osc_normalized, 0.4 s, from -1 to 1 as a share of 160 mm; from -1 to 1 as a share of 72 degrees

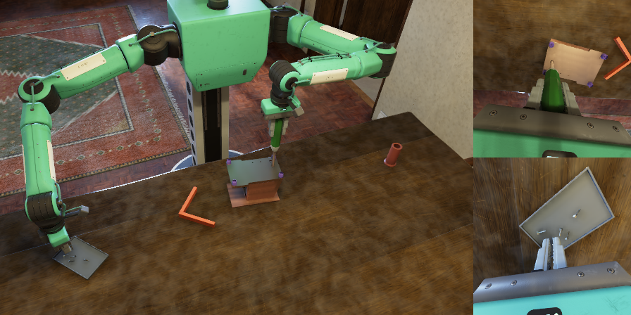R 521 -671 42, -1 0 -100, 98 22 0, 6. L 488 46 286, 0 0 -100, -9 -100 0, 29. Camera 1303 -425 1096, -65 27 -71, 36 93 2

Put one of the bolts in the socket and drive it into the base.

[0.000, 0.000, 0.000, 0.000, 0.000, 0.000, 0.86, -0.001, -0.001, -0.044, 0.000, 0.000, 0.000, 0.98]
